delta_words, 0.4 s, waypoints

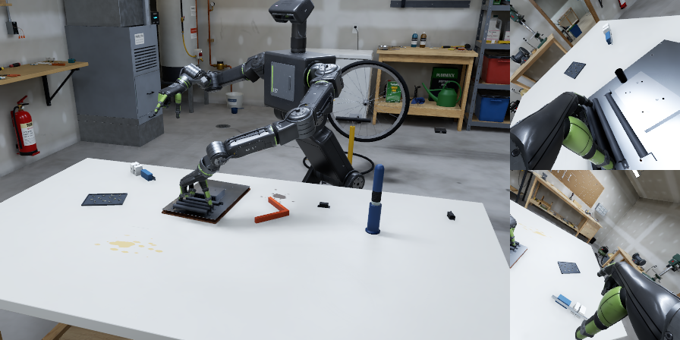R -366 458 1838, -22 94 -26, -62 -34 -70, 72, tips 15 -12 123, 15 106 123, 6 43 75, -10 40 66, -21 39 59. L -209 672 1434, 1 100 1, 92 0 -39, 73, tips 15 13 123, 15 -106 124, 6 -44 75, -10 -41 66, -21 -39 60. Base. Camera 1476, 0 36 93, 100 0 0

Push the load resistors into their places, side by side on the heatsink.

R right 0 tipaway 0 open 1t500500500i500501500m500500500r500500500l500500499 L right 2 down 5 away 1 tipaway 0 close 1t500500501i500500500m500500500r500500500l500500499 B500500500
